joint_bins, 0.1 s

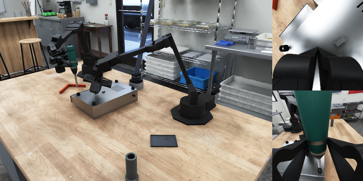R joints 32 20 83 78 62 84, 425 -40 255, -10 95 -30, 99 10 -2, 37. L joints 50 25 85 21 53 83, 351 28 89, -2 -42 -91, -68 67 -29, 0. Camera 943 953 587, -64 -65 -41, -71 71 -2

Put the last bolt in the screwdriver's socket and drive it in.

128 128 128 128 128 128 104 128 128 128 128 128 128 0
